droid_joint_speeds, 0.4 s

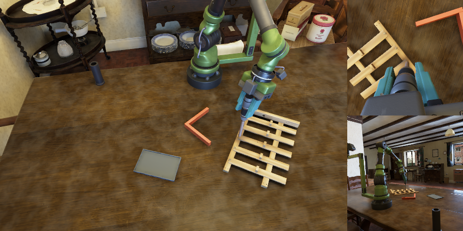R joints -39 11 -26 112 -32 62 68, 379 43 925, 15 -27 -95, -88 -47 -1, 34. Camera 884 -242 1508, -66 6 -74, 14 99 -4

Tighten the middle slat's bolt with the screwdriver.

[0.01, 0.02, 0.00, 0.02, 0.02, -0.04, 0.02, 1.00]
